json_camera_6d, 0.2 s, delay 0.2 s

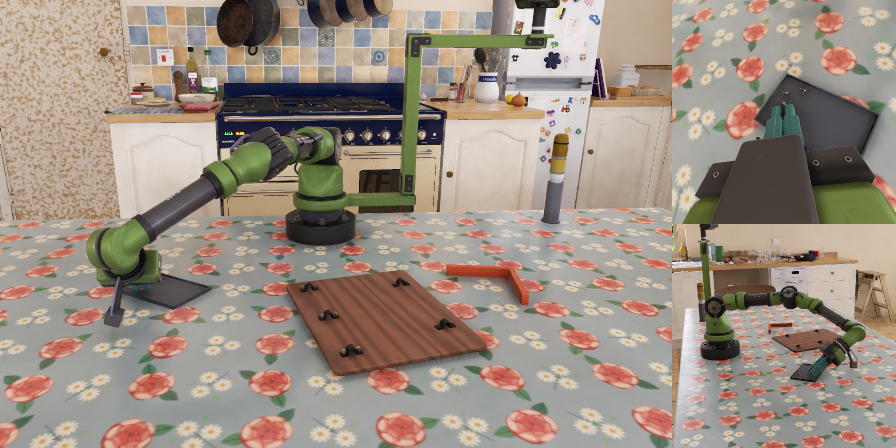R -358 106 1004, -15 32 93, 98 -5 17, 6. Camera 433, 1 -95 -31
{"arm": {"position": [-0.358, 0.106, 1.004], "rotation": [-0.099, -0.945, 0.311, 0.984, -0.045, 0.174], "gripper": 0.006}}

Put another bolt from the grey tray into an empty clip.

{"arm": {"position": [-0.357, 0.097, 1.001], "rotation": [-0.099, -0.945, 0.312, 0.984, -0.045, 0.174], "gripper": 0.000}}
